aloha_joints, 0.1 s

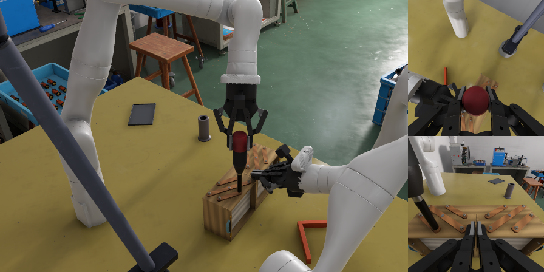R joints -10 50 -16 121 -76 58 -13, 388 -31 144, -13 92 -37, 99 14 0, 4. L joints 27 23 -10 87 -25 81 -66, 312 -19 303, -40 -30 -87, -59 81 0, 35. Camera -348 -544 945, 57 56 -60, 68 -73 -4
[0.478, 0.399, -0.175, 1.518, -0.437, 1.410, -1.159, 0.41, -0.168, 0.874, -0.282, 2.117, -1.327, 1.016, -0.227, 0.04]

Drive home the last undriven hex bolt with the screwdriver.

[0.480, 0.403, -0.174, 1.523, -0.433, 1.404, -1.160, 0.24, -0.164, 0.877, -0.279, 2.121, -1.328, 1.005, -0.223, 0.08]
